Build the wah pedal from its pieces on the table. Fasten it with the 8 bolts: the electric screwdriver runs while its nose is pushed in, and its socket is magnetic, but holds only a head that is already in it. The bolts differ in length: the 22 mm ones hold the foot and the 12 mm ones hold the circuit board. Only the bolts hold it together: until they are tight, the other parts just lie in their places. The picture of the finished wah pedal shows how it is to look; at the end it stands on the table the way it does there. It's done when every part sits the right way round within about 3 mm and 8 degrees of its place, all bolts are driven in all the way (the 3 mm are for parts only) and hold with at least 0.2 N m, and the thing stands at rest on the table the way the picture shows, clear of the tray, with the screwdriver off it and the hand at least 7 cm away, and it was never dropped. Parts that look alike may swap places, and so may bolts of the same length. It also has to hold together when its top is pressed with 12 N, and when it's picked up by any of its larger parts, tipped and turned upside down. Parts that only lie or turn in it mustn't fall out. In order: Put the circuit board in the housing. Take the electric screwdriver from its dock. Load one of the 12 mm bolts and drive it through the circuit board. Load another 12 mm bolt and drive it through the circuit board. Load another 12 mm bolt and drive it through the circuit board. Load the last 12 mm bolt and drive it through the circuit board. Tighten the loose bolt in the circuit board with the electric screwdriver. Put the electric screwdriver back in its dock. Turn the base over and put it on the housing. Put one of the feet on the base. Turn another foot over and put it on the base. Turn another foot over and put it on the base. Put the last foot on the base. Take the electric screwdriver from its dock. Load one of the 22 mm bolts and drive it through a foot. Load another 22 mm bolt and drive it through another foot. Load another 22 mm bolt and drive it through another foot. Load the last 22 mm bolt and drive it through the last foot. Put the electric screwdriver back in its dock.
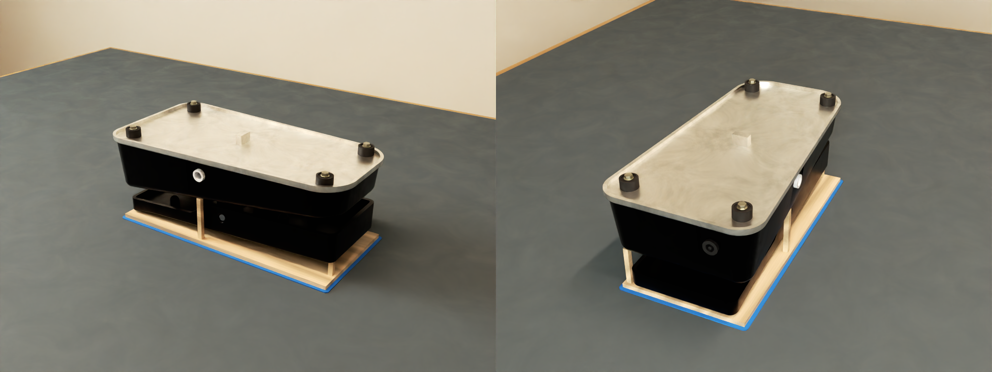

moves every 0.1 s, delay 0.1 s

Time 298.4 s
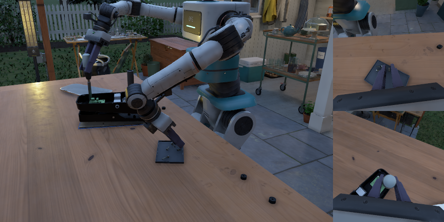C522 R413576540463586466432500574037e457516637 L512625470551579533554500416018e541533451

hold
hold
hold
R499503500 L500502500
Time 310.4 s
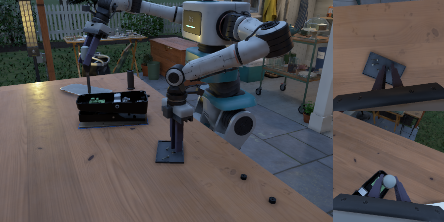C522 R413568540463586466433500574037e458513636 L509629465500600499548499412017e574530446

L500506501
hold
L500501500500500500483
hold
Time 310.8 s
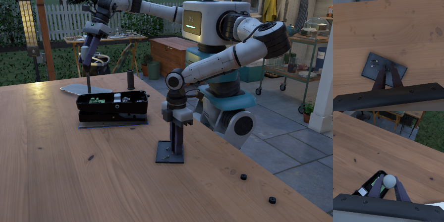C522 R413568540463586466432500574037e458513636 L509631466500600499548499412017e573531446

hold
hold
hold
hold
L501501499500500500500
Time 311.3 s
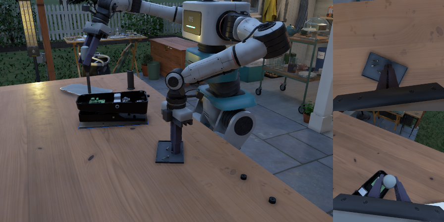C522 R413568540463586466433500574037e458513636 L508631466500600499548499412003e573531446

L501499499
L501496499
L500490500
L499486501
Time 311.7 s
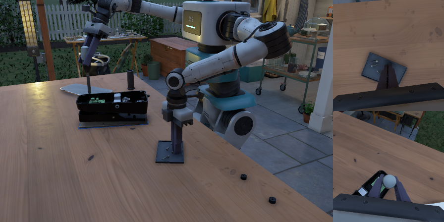C522 R413568540463586466432500574037e458513636 L509630466500600499548499412003e574530446

L499486501
L500487501
L500491500
hold
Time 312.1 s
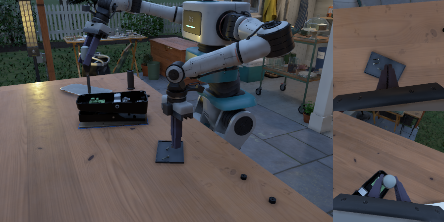C522 R413568540463586466432500574037e458513636 L509625466500600499548499412003e576530446

hold
hold
hold
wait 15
L498498503501502501500
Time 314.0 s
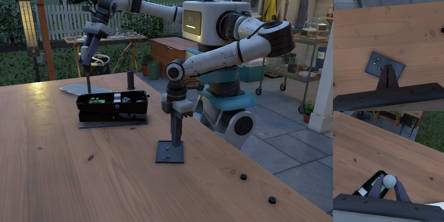C522 R413568540463586466433500574037e458513636 L508624466500600499548499412003e576530446

L494496506503505502500
L490494511506509503500
L486491515508513504500
L480488520511517506500
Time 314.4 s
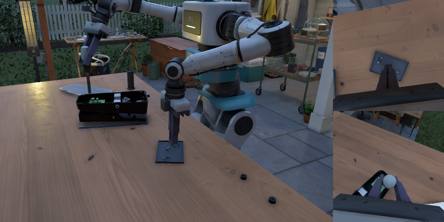C522 R413568540463586466433500574037e458513636 L505622469497600506539507408003e576530446

R501499500 L475485523513520508500
R504498498500499500500 L473484526514522511500
R508497495500498499500 L473484527514523513500
R515494490501497499500 L474485526514523515500
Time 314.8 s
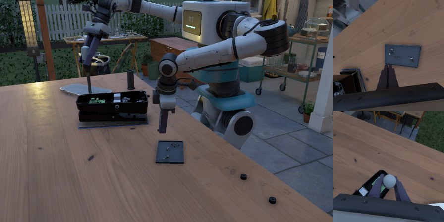C522 R414568540463586465432500573037e458513636 L495616480489596527507528404003e572529446

R520491485501497499500 L474486525514522516500
R527489480501495498500 L474486523513521518500
R531488477501494498500 L474485522513520520500
R535485475500493498500 L476486522513518522500
